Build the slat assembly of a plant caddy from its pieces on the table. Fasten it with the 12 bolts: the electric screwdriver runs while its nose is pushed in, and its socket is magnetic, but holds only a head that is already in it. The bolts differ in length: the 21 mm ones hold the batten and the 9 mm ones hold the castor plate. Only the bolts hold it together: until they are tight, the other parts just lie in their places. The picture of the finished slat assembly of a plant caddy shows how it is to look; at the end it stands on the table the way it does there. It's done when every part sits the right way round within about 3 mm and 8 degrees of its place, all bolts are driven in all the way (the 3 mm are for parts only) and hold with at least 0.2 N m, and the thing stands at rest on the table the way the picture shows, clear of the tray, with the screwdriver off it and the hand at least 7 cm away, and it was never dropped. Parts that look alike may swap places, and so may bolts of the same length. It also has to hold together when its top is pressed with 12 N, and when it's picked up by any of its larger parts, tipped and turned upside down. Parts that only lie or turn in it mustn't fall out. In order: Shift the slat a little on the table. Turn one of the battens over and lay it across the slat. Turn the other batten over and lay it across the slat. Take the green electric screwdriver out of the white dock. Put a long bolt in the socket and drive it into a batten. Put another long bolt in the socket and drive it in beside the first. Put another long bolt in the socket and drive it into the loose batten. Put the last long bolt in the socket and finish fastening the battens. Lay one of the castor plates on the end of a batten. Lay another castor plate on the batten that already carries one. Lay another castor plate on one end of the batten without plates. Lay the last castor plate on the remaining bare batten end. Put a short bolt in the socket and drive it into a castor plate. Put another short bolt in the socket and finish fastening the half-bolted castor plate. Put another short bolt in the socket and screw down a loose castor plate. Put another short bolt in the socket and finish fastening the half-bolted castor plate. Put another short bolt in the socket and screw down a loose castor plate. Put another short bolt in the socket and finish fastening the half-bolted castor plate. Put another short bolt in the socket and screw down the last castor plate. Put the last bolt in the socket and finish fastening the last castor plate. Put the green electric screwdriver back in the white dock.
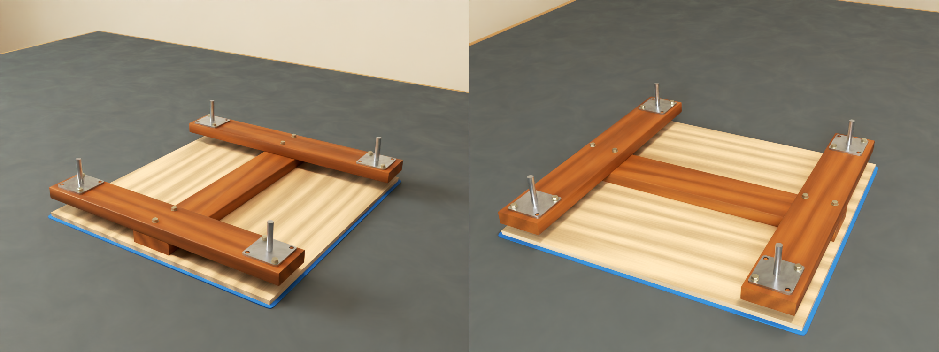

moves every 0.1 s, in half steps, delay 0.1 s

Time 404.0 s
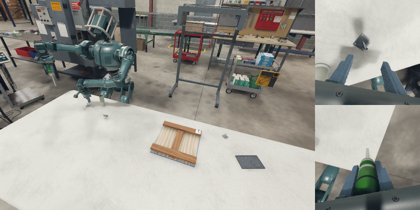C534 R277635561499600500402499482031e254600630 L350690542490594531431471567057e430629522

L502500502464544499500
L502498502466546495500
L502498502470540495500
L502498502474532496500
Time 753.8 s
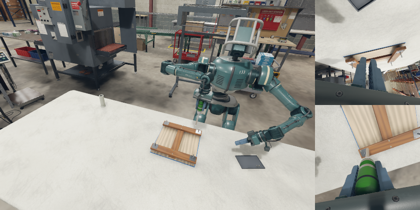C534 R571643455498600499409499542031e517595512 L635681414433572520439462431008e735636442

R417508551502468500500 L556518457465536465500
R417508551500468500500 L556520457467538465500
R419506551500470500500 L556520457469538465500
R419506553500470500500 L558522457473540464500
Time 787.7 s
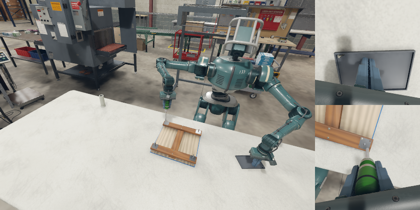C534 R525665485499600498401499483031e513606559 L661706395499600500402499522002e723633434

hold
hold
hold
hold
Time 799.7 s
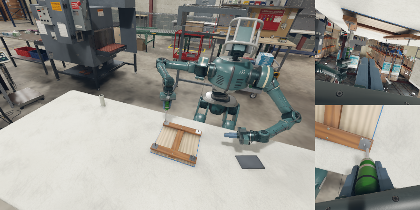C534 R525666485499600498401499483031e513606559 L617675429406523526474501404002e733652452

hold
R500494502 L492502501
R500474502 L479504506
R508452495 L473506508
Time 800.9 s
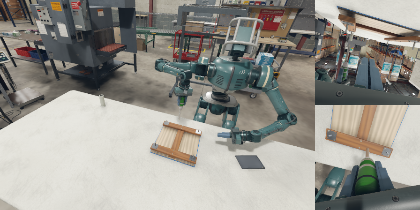C534 R555643465499600499401498483031e512598530 L607677432406523526474501404002e726655450

R581470449
R581472447e532472410
R583474447
R583478445
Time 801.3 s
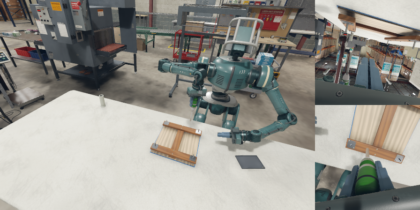C534 R571638455499600499401499483031e519592509 L607677432406523526474501404002e726655450

R585484443
R585492445e557482421
R583498447
R583498447
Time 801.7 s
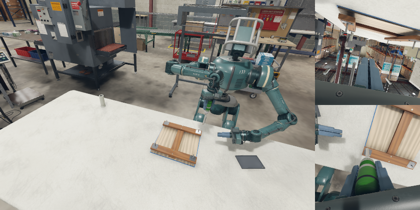C534 R590636443499600499401499483031e532589490 L607677432406523526474501404002e726655450

R583498445
R572500452e567492449
R555502465
R534506477
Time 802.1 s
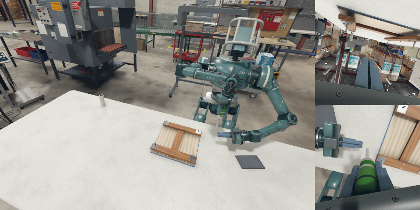C534 R607636432499600499401499483031e546588478 L607677432406523526474501404002e726655449

R515512489
R504514496
hold
hold
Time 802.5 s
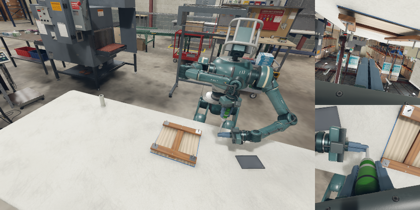C534 R608639431499600499401499483031e548589477 L607677432406523526474501404002e726655449

hold
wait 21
R500502502
R500504504
R499506506
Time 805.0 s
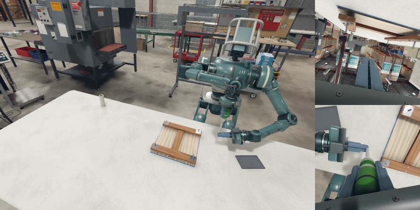C534 R608639431499600499401499483031e548589477 L607677432406523526474501404002e726655449

R499508506
R500508504
R500506502
hold
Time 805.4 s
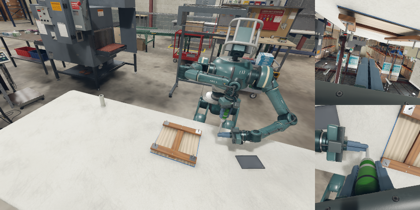C534 R608641432499600499401499483031e547590477 L607678432406524526474501404002e726655449

hold
R500500500
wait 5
R500500500500510500500
R500500500500530500500
R502500500500544500500
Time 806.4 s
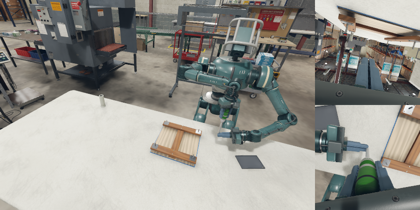C534 R608641432499600499401499490031e547590477 L607678432406524526474501404002e726655449

R502500502500546500500e502490500
R502500502500546500500
R500500500500546500500
R500502500500546500500
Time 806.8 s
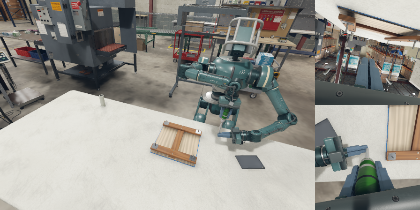C534 R608641432498600499404499529031e548588477 L607678432406524526474501404002e726655450

R500500500500546500500
R500500500500546500500 L500498500500500502500
R500500500500546500500e504490502
R500500500500546500500
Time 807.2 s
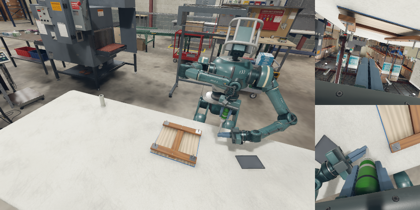C534 R608641432498600500418499557031e548587477 L607678432406523526474500404002e726656450

R502500498500546500500 L502500500
R500500500500536500500
R500500500
hold
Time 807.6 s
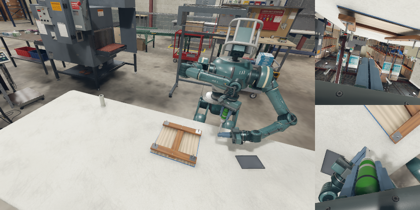C534 R608642432498600500438499579031e548586477 L607677432406523526474500404001e726656450

R500500500500500500500
hold
hold
hold
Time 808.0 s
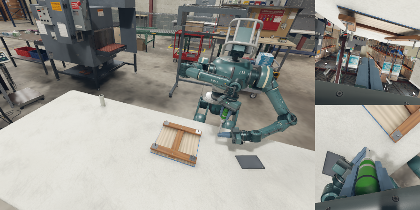C534 R608642432498600500439499579031e548587477 L607677432406523526474500404001e726656450

hold
hold
L500500500500500500514
L500500500500500500507
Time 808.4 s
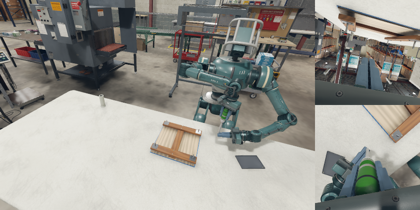C534 R608642432498600500439499579031e548587477 L607677432406523526474500404002e726656450

hold
hold
R498496500 L504500500
R484490497500496500500 L521496494
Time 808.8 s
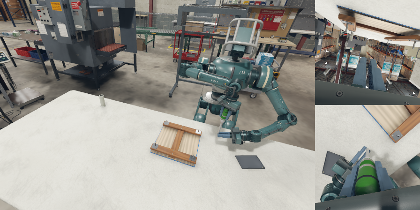C534 R608642432498600500438499579031e548587477 L608677432406523526474500404007e727656450

R466484495500490500500 L537492487496502500500
R439490491500482500500 L546494482480508494500
R415500487500474500500e455506530 L546498478463514491500
R403508486500470500500 L542502474453518490500
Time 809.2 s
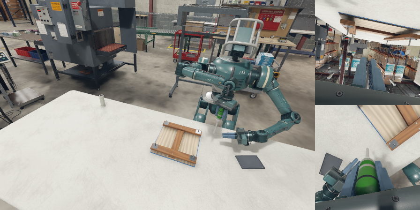C534 R592640429499600500426499568031e541587482 L618676427409532527466483407007e732651449

R403508488500470500500 L540506473447520487500
R403508488500470500500 L539508471445522487500
R401506488500470502500 L539508471445524487500
R401506488500468502500e471508530 L541508471447526485500
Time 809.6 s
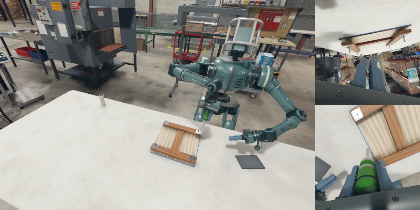C534 R573642427499600500414499551031e532591490 L626678422417550525451455426007e736645447

R403508486500468500500 L540508473449530486500e505470486
R403506486500470500500 L540510473453534486500
R401506486500470502500 L541510471453536484500
R401506486500470502500 L541512471453538482500
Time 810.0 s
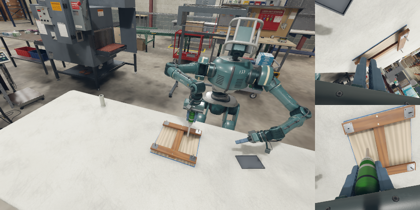C534 R551644424499600499404499530031e527594495 L635680416429567522430439462007e737639444

R401506484500470500500 L541512471455538484500
R399508483500468500500 L543512472459540484500
R401506484500468502500 L543512472463544483500
R403506484500470502500e509502489 L543514472465546481500
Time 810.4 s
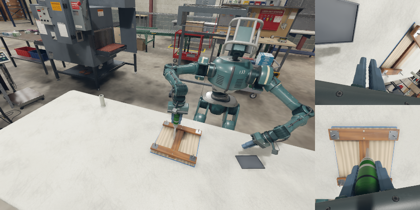C534 R528646420499600499400499506031e526597495 L645683409445582518418443506007e736635442

R405510484498470500500 L543516472465546481500
R413516487498472500500 L543516472468548479500
R429526490500476502500 L543516472470548479500
R458538492500484502500 L543514470472550480500
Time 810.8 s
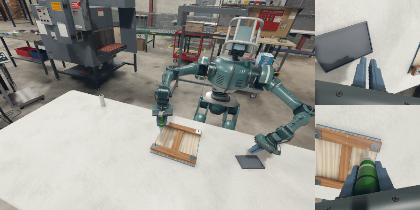C534 R508651418500600499401499484031e530599490 L655687401466593512423465553007e734632440

R486548497 L545516472476552478500
R498540498 L543514472480554476500
R500528500 L543516472484554477500
R502520500 L543516470484552477500
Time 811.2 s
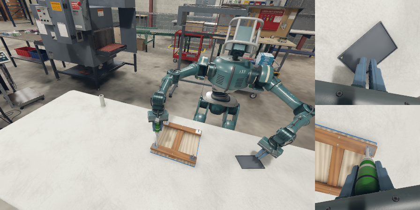C534 R507659417499600499401499483031e531604489 L664690395485598508444485581007e732630437

R502516500 L540518473484550477500
R500508500 L530518480487540483500
L519520488493524489500
L511522493497510494500
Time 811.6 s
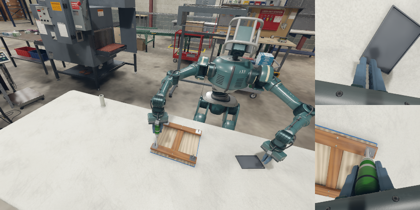C534 R507662417499600499401499483031e531605489 L671694391499600501469498595007e730630436

L504522496e496502496
Re500496500 L500514500500500500500
hold
hold
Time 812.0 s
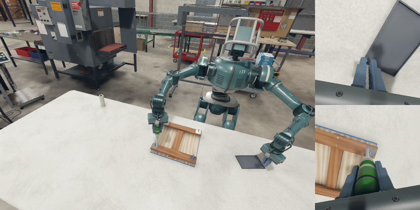C534 R507661417499600499401499483031e531604489 L671697390500600501470499595007e729629436

hold
hold
hold
hold
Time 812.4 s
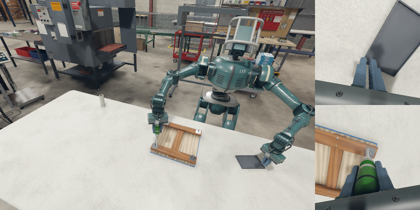C534 R507662417499600499401499483031e531605489 L671697390500600501470499595007e729629436

hold
hold
hold
hold
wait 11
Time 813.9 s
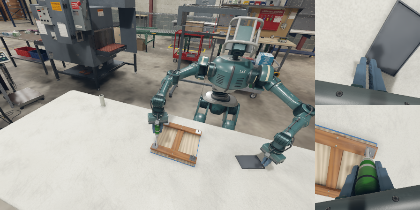C534 R507662417499600499401499483031e531604489 L671697390500600501470499595007e729629436

hold
hold
hold
hold
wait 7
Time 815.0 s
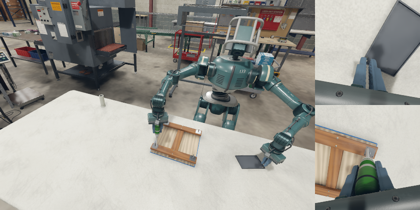C534 R507662417499600499401499483031e531604489 L671697390500600501470499595007e729629436

hold
hold
hold
hold
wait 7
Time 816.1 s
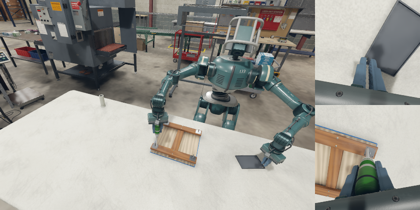C534 R507662417499600499401499483031e531604489 L671697390500600501470499595007e729629436

hold
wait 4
L500500500500500500503
L506508501
L512518503500502500500
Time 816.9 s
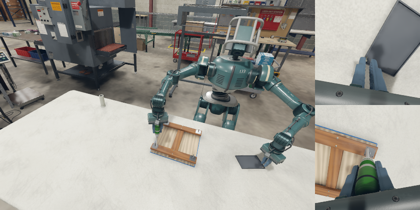C534 R507662417499600499401499483031e531604489 L671698390500600501470499595010e729629436

L514524505
L512524505500502500500
L508520503
L504516502
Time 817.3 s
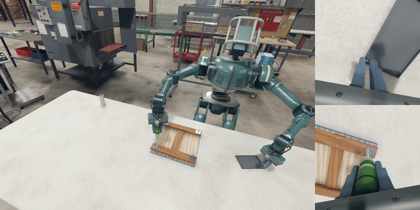C534 R507662417499600499401499483031e531604489 L674703391500600501471499596010e731631437

L502512502
L500512500
L500508500
hold
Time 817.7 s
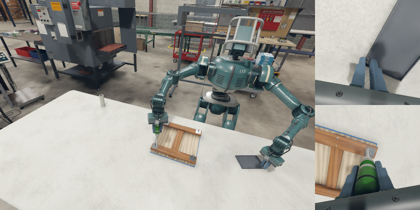C534 R507662417499600499401499483031e531604489 L674705391500600501471499596010e730632438

hold
L500502500500500500490
hold
hold
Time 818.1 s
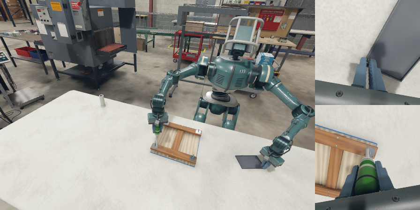C534 R507662417499600499401499483031e531604489 L674705391500600501471499596006e730632438

hold
hold
hold
hold
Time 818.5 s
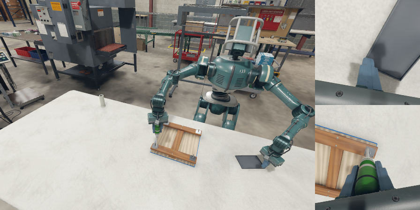C534 R507662418499600499401499483031e531604489 L674705391500600501471499596000e730632437

L500500500
hold
hold
hold
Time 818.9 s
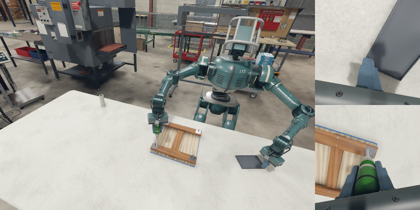C534 R507662417499600499401499483031e531605489 L674704391500600501471499596000e730632437

hold
hold
hold
hold
hold
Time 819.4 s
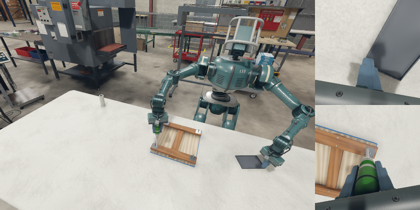C534 R507662417499600499401499483031e531604489 L674704391500600501471499596000e730632437

hold
hold
hold
hold
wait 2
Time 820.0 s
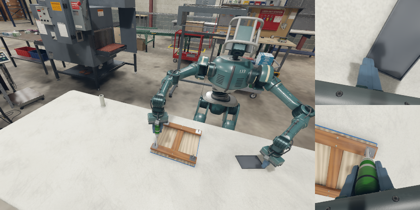C534 R507662417499600499401499483031e531604489 L674704391500600501471499596000e730632437

hold
hold
hold
hold
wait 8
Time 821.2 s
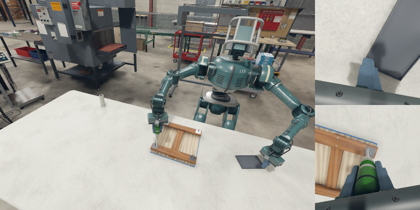C534 R507662417499600499401499483031e531604489 L674704391500600501471499596000e730632437

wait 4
L500494500
L500484500500500500514
L498476500500508500500
L492476499500518500500
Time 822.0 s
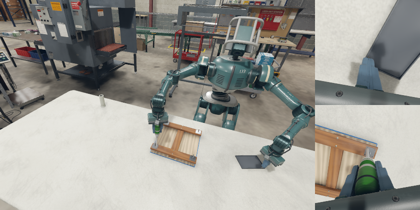C534 R507662417499600499401499483031e531604489 L674702391500600501472499596008e731631437

L486478497498524500500
L486480497498528500500
L492486499500520500500
L496494500500508500500
